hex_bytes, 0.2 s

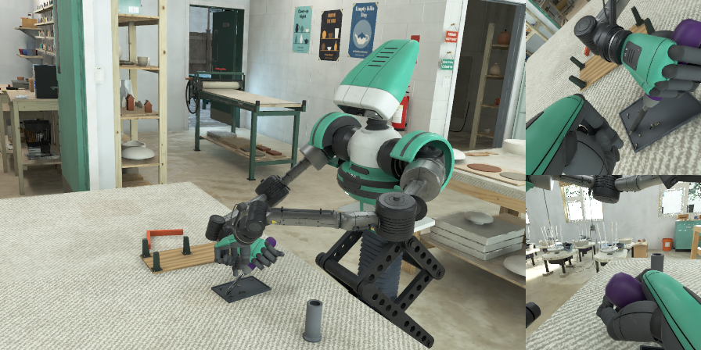R 80 615 1336, 76 64 9, 41 -37 -84, 0, tips 35 62 104, 20 35 72, 5 36 69, -10 32 63, -22 31 60. L -45 592 1211, 0 100 -1, 61 -1 -79, 0, tips 21 -44 81, 17 -48 124, 6 -43 74, -10 -40 66, -22 -39 60. Base. Camera 686, 1 25 97, 100 -5 0

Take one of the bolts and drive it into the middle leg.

7C57D685781976E7C4FFF800800800800800800800800800800800800800800800800800800800800800FFF800800800800800800800800800800800800800800800800800800
